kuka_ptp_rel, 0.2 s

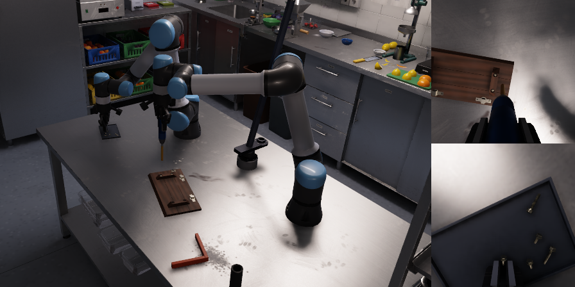R joints -52 10 132 143 90 -9, 420 -665 788, 0 0 -100, 68 73 0, 6. L joints 47 20 78 99 90 39, 392 -140 1031, 1 -1 -100, -14 -99 1, 32. Camera 1267 1269 1892, -56 -67 -50, -79 62 5

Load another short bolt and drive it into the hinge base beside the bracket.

R: GRIP(1.1)
L: GRIP(22.6)
